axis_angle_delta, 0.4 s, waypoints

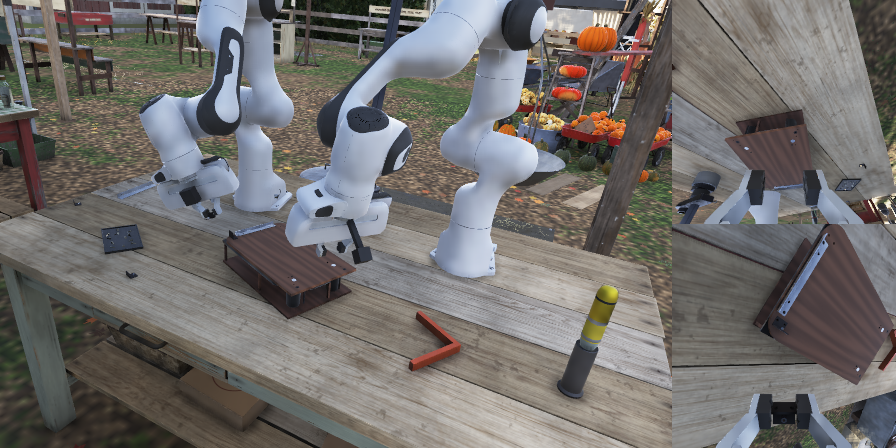R 466 -198 164, -19 38 -90, -20 89 42, 19. L 545 175 215, -13 -21 -97, 82 -58 2, 32. Camera 1263 511 648, -82 -38 -43, -45 89 8

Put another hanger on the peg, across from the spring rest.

right position: 0.6 7.2 4.3; rotation: 0.42 -0.52 0.74 25.6; gripper: 0.0
left position: -1.2 -6.7 1.8; rotation: -0.51 0.62 0.60 31.0; gripper: 2.9
